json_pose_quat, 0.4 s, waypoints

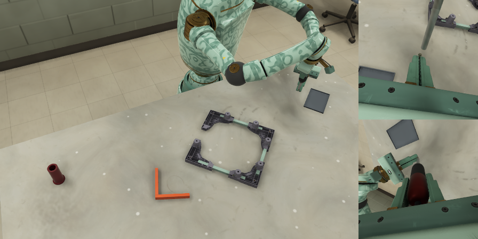R 566 -111 265, -9 41 -91, -2 -91 -41, 32. L 554 -23 102, 14 -78 -61, -98 -18 0, 2. Base. Camera 774 -1204 1086, -41 51 -75, 78 63 0
{"right": {"position": [0.566, -0.111, 0.265], "rotation": [0.211, -0.977, -0.001, 0.045], "gripper": 0.032}, "left": {"position": [0.554, -0.023, 0.102], "rotation": [0.286, 0.689, -0.574, 0.339], "gripper": 0.002}, "base": [0.000, 0.000, 0.000]}

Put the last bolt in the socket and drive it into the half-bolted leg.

{"right": {"position": [0.569, -0.105, 0.259], "rotation": [0.212, -0.976, -0.001, 0.045], "gripper": 0.000}, "left": {"position": [0.554, -0.024, 0.102], "gripper": 0.000}}
